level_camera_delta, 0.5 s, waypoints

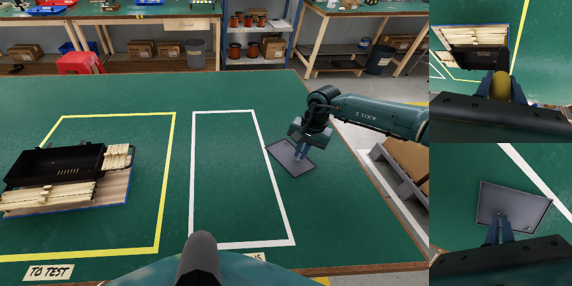R 277 501 449, 2 100 2, -82 0 57, 8. L -552 310 280, 5 90 44, -99 0 12, 35. Base. Camera 529, 0 71 71, 100 0 0

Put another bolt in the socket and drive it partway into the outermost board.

R501516500500501500501 L500504501500500500465 B500500500
